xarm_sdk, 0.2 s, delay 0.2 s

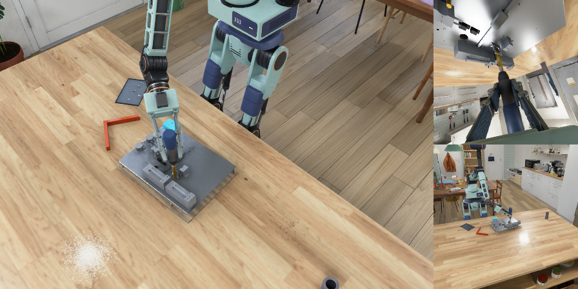R 628 312 923, 43 76 -48, -87 50 1, 29. Base. Camera 1014 911 1765, -45 -48 -75, -72 69 0
arm.set_servo_cartesian([627.9, 311.7, 923.0, 178.9, 61.0, -120.6])
arm.set_gripper_position(180)
base.move(0.0, 0.0, 0.0)

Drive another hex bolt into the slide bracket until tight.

arm.set_servo_cartesian([628.0, 311.7, 916.0, 178.5, 60.8, -120.9])
arm.set_gripper_position(3)
